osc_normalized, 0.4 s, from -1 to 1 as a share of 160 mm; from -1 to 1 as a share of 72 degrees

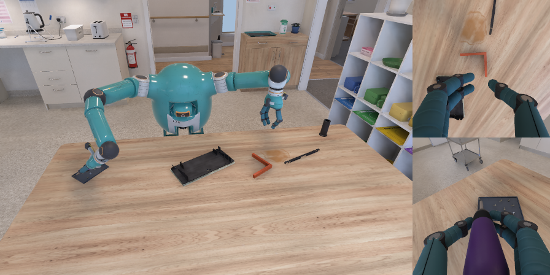R 528 -459 864, -42 -62 -66, -81 59 -3, 24, tips 0 -20 144, 12 22 146, -12 20 145. L 522 379 1024, 0 0 -100, 91 41 0, 24, tips 0 21 145, 12 -20 147, -12 -20 147. Base. Camera 1442 -45 1586, -83 12 -55, 14 99 0

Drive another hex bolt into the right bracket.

[-0.051, 0.187, -0.176, -0.161, 0.084, 0.139, 0.85, 0.000, 0.000, 0.000, 0.000, 0.000, 0.000, 0.000, 0.000, 0.000, 0.000, 0.000, 0.000, 0.000, 0.000, 0.000, 0.62, 0.000, 0.000, 0.000, 0.000, 0.000, 0.000, 0.000, 0.000, 0.000, 0.000, 0.000, 0.000]
